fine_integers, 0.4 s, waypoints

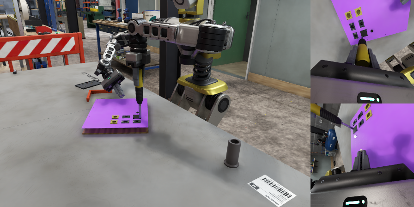R 385 -76 73, -5 86 -51, 70 -33 -63, 2. L 395 124 196, 0 0 -100, -86 -50 0, 30. Base. Camera 836 921 485, -50 -77 -39, -84 55 0
38515,-7589,7342,-19584,-8394,-4173,188,39459,12391,19631,-27191,15647,-35,3020,0,0,0

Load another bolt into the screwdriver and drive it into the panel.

37414,-1262,7446,-15789,-12945,-7819,35,39462,12394,19205,-27198,15681,-19,2047,-17,0,1
